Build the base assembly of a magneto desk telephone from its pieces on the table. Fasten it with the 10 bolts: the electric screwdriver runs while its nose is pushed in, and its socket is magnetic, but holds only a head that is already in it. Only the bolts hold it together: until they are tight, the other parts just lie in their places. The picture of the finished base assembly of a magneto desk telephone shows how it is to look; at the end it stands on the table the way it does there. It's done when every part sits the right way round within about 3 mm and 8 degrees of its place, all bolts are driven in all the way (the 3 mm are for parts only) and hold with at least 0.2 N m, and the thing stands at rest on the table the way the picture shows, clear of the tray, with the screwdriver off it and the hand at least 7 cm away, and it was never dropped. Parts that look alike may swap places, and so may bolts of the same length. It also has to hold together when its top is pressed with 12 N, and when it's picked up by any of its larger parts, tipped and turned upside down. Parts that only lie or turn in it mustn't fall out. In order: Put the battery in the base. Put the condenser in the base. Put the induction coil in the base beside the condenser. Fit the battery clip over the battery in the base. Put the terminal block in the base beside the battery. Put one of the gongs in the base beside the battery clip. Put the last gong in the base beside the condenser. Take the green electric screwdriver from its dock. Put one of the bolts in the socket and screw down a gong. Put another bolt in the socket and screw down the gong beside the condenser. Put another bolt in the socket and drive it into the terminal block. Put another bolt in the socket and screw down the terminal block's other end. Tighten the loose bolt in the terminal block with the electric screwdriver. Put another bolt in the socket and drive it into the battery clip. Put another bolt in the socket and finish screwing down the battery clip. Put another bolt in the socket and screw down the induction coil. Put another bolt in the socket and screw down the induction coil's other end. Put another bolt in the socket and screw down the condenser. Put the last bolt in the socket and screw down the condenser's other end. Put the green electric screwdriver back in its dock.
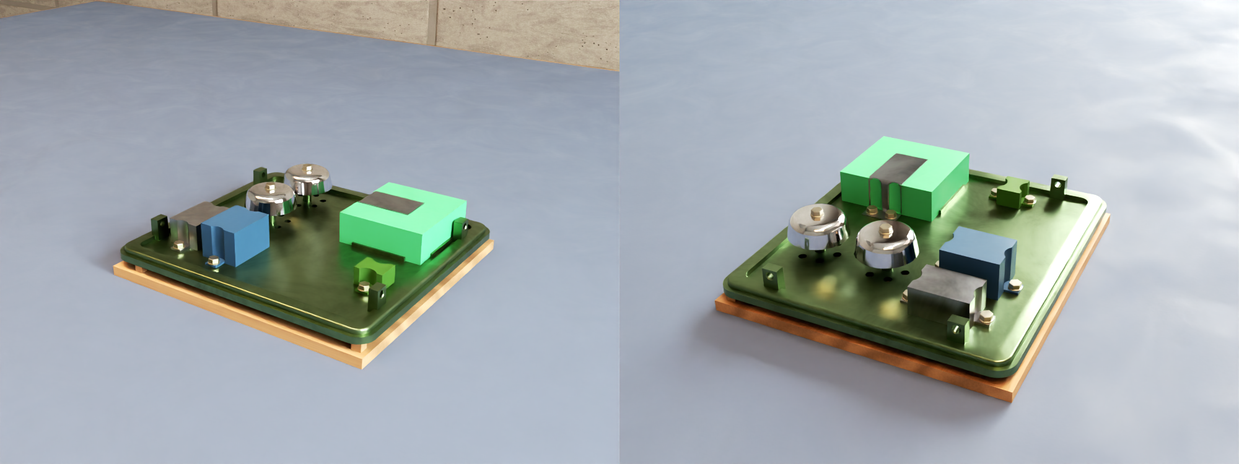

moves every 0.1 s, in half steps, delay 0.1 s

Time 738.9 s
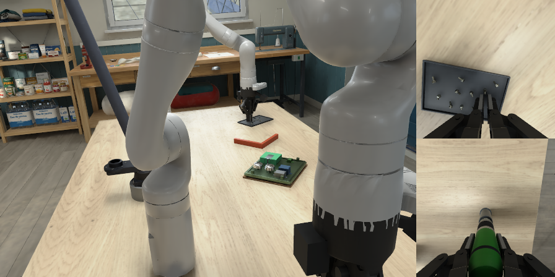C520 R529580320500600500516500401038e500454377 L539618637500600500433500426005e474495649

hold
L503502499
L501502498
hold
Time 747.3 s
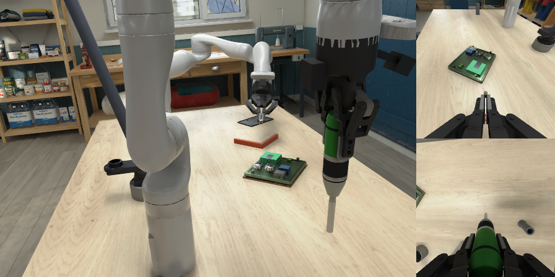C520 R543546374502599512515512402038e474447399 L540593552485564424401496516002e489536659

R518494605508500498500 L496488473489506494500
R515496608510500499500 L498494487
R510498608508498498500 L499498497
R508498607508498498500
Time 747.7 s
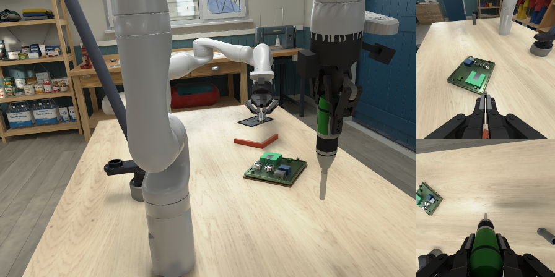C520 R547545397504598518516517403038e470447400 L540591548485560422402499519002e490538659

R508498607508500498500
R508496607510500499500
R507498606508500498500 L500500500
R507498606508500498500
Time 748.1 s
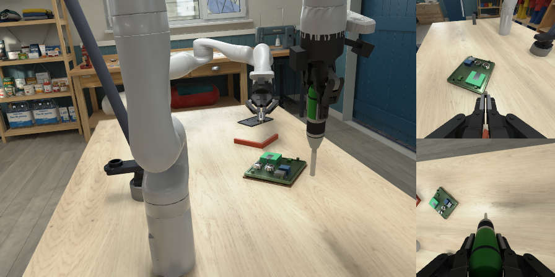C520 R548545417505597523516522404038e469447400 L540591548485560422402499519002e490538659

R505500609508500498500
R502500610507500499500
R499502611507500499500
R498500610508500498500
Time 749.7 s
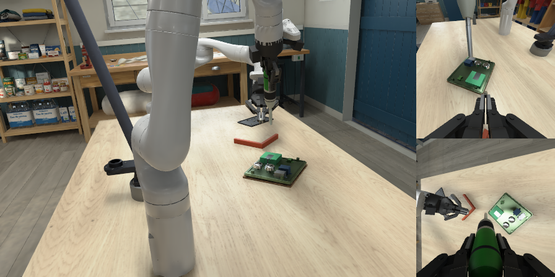C520 R540550508508590542517541410038e491449411 L540591548485560422402499519002e490538659

R478502579506500497500
R482500559505500498500
R490500540505500498500
R496500520
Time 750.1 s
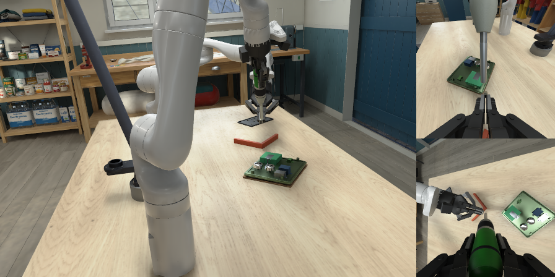C520 R535551523509589545518543412038e496451420 L540591548485560422402499519002e490538659

R498498508
L500498500
hold
hold
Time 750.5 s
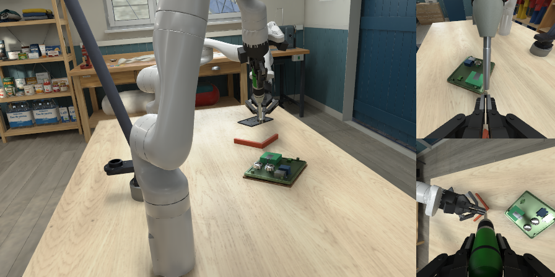C520 R534551525510588546518544412038e496452421 L540591548485560422402499519002e490538659

hold
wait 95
L500500500498500499500
L501498498
L499496497497500501500
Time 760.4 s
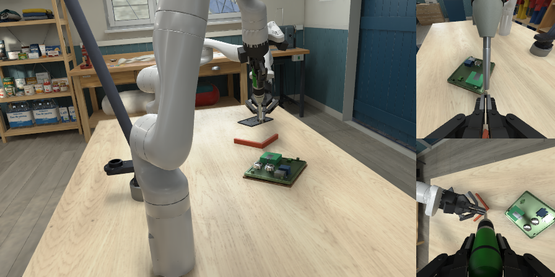C520 R534551525510588546518544412038e496452421 L540591548485560421402500519002e489539659

L498496495496502500500
L497496496
L499496497
L499494497
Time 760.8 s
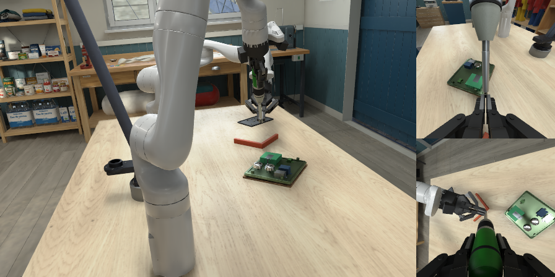C520 R534551525510588546518544412038e496452421 L539590548484558420402500520002e490540659

L499496497
L499496497
hold
hold
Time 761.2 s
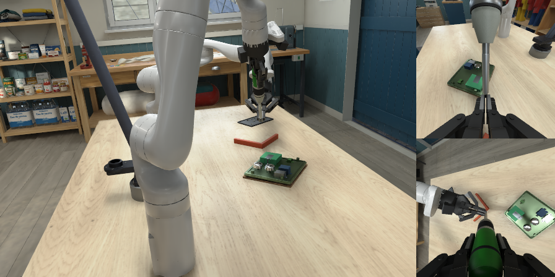C520 R534551525510588546518544412038e496452421 L539589547484558420402500520002e490539659

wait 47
L498496499
hold
L499494497
L500492496
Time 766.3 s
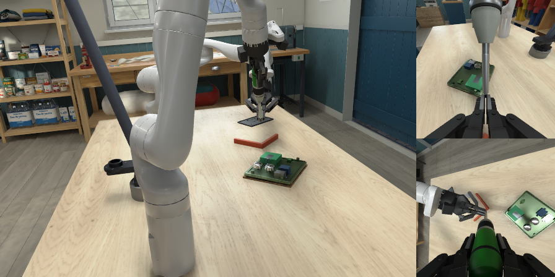C520 R534551525510588546518544412038e496452421 L539589547484559420402500519002e490539659

L498490495
L498492495
L500494496
L500494496497500501500
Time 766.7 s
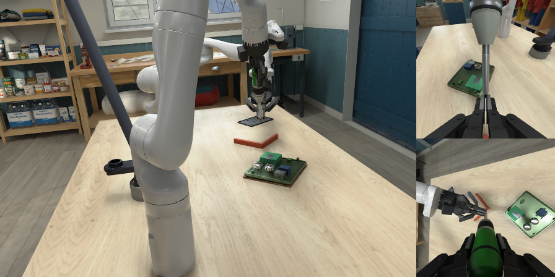C520 R534550524510588546518544412038e496451421 L539588547484559421402500519002e490538659

hold
L499498497
L498500499
L498502499
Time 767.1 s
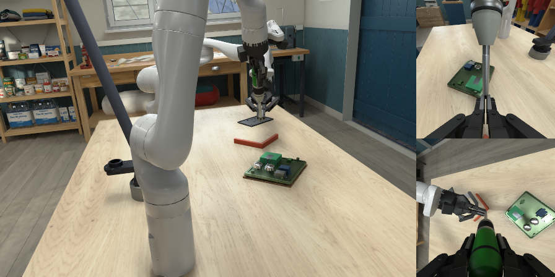C520 R534550524510588546518544412038e496451421 L539588547484558420402500519002e490538659

L499502502
L500502500
hold
hold
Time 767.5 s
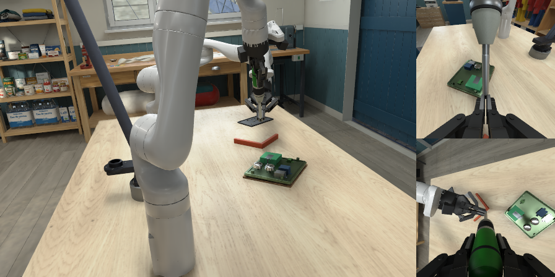C520 R534551525510588546518544412038e496452421 L539589547484558420402500519002e490539659

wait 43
L498496499
hold
L499494497
L500492496
L500492496
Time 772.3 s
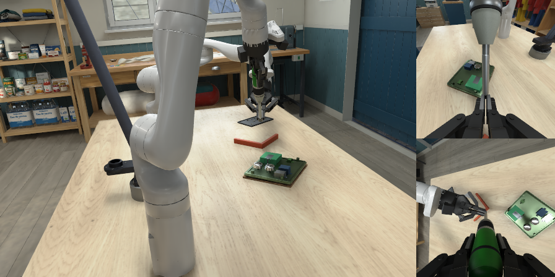C520 R534551525510588546518544412038e496452421 L539589547484558420402500519002e489538659

L500492496
hold
hold
L499498497
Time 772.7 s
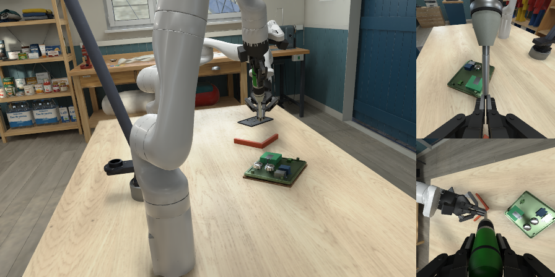C520 R534550524510588546518544412038e496451421 L539588546484558420402500519002e490538659

hold
L500502500
L500502500
L499504502
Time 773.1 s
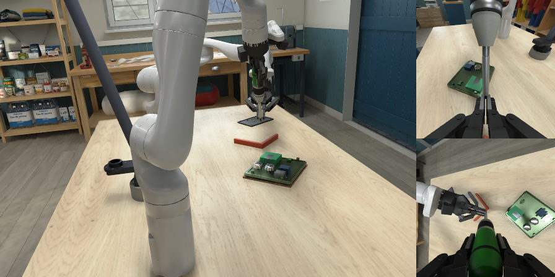C520 R534550524510588546518544412038e496452421 L539588547484558420402500519002e490538659

hold
hold
L500500500
hold
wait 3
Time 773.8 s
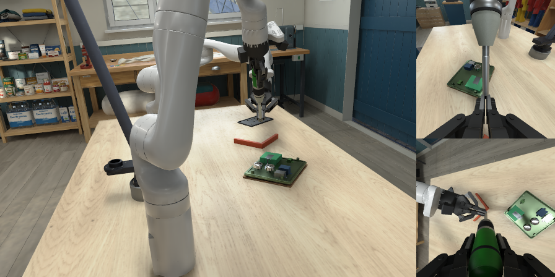C520 R534551525510588546518544412038e496452421 L539589547484558420402500519002e490539659

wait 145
L500502500500500500514
L500502500500500500508
hold
R500498500
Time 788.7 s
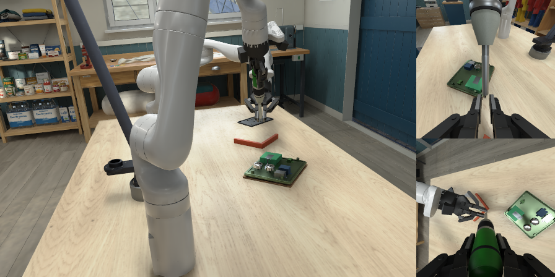C520 R535551525510588546518544412038e496452421 L539589547484558420402500519021e490539659

hold
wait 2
L501498503
R499498497 L502498508
R499498490496500503500 L508496515503500499500
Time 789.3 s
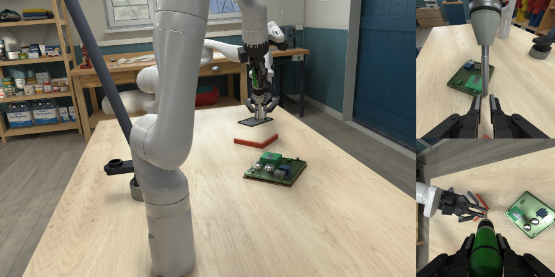C520 R535551525510588546518544412038e496452421 L539589547484558420402500519014e490539659

R495498479489500503500 L512498511505500498500
R495500468483500502500 L521500495508500498500
R490506456478500504500 L525506470510500499494e542480477
R489512444472500505500 L529512443513500498500
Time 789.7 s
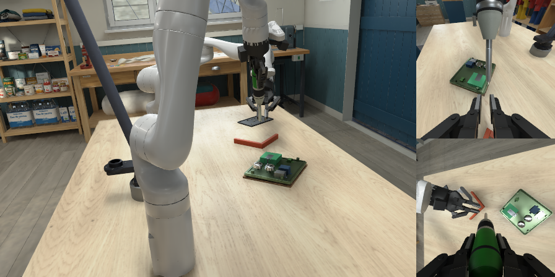C520 R534551521508591540517538409038e496452422 L542589548485561422402500519014e491536658

R489522440467500507500 L526520421515500497500
R487534443467500507500 L524526409518500496500
R490544451468500505500 L523532406518500496500
R492550464473500504500 L521534402516500495500e581462421
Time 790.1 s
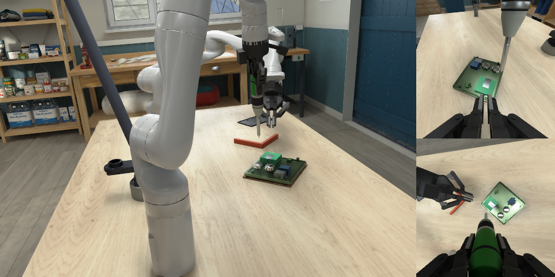C520 R531557507503599516516515402038e498454428 L548594531486570430402500520006e510526643

R493548478478500504500 L520538408516498495500
R497542489485498503500 L517546418515498497500
R502528496492500502500 L514550432514498496500
R500518500 L508554452511498497500
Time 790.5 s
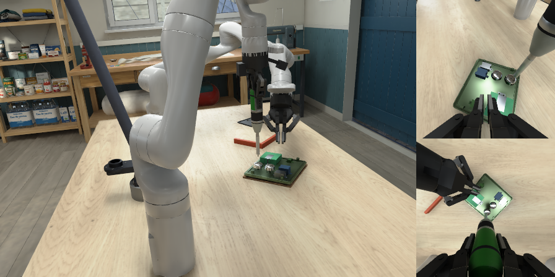C520 R530566503501600502516502401038e502457434 L552601514487577437402499520006e522522630

R499508502500500500500 L504550471509498496500
L503544486
R500498500 L501532494
L500524500
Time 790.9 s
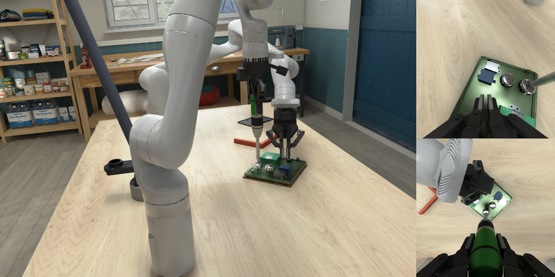C520 R530569503501600501516501401037e503458436 L553612506488581442402500519006e530522619

L499516502
L497512501
L500508500
L500506500
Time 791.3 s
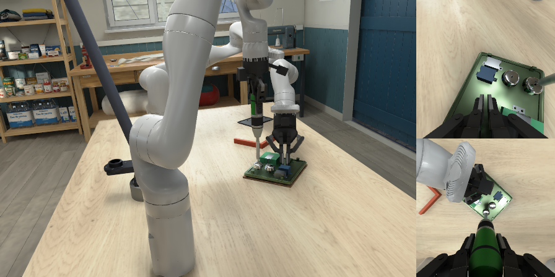C520 R530569504501600501516501401037e503458435 L553615506489581442402500519006e530523619

hold
hold
hold
hold
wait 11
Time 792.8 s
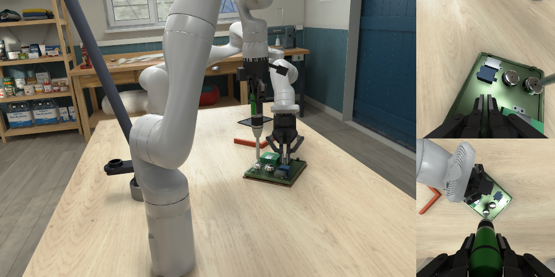C520 R530569504501600501516501401037e503458435 L553615506489581442402500519006e530523619

hold
hold
hold
hold
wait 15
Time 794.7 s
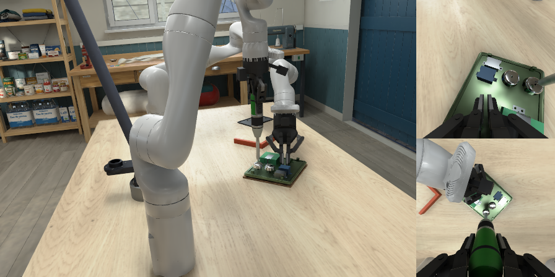C520 R530569504501600501516501401037e503458435 L553615506489581442402500519006e530523619

hold
hold
hold
hold
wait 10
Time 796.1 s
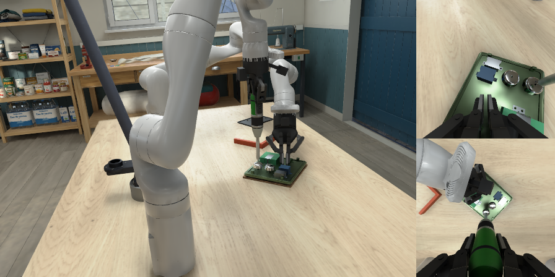C520 R530569504501600501516501401037e503458435 L553615506489581442402500519006e530523619

hold
hold
hold
hold
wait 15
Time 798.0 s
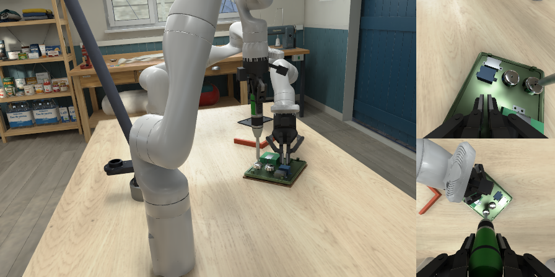C520 R530569504501600501516501401037e503458435 L553615506489581442402500519006e530523619

hold
hold
hold
hold
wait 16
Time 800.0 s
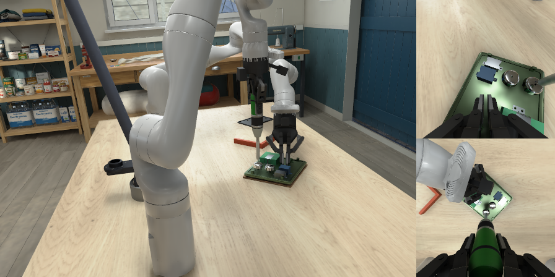C520 R530569504501600501516501401037e503458435 L553615506489581442402500519006e530523619

hold
hold
hold
hold
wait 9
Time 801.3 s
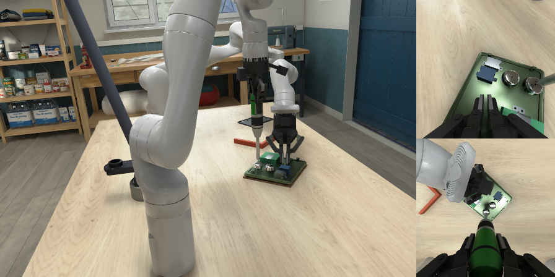C520 R530569504501600501516501401037e503458435 L553615506489581442402500519006e530523619

hold
hold
hold
hold
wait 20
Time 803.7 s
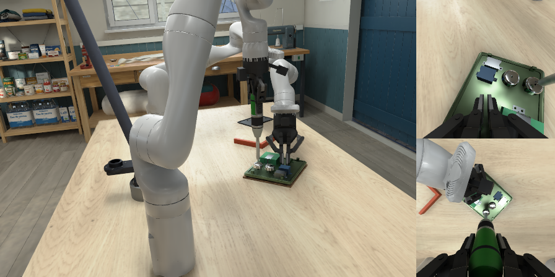C520 R530569504501600501516501401037e503458435 L553615506489581442402500519006e530523619

hold
hold
hold
hold
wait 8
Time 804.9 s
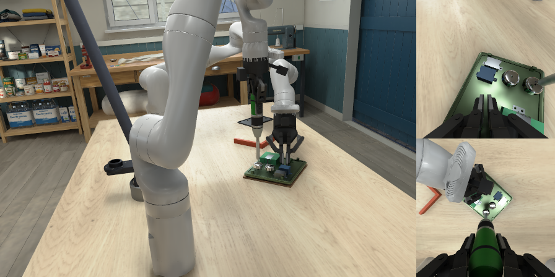C520 R530569504501600501516501401037e503458435 L553615506489581442402500519006e530523619

hold
hold
hold
hold
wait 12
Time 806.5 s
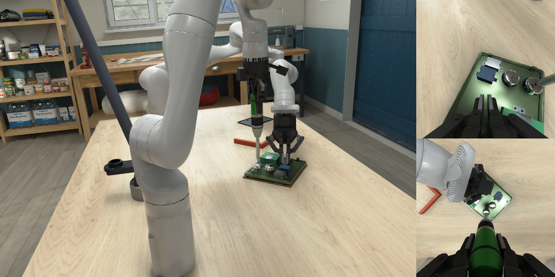C520 R530569504501600501516501401037e503458435 L553615506489581442402500519006e530523619

hold
hold
hold
hold
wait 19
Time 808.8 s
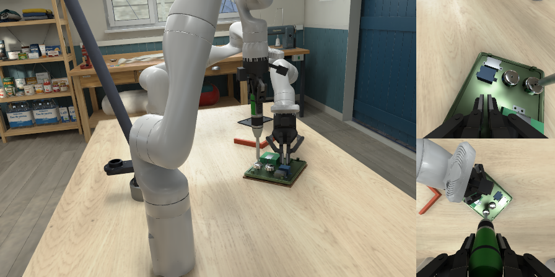C520 R530569504501600501516501401037e503458435 L553615506489581442402500519006e530523619

hold
hold
hold
hold
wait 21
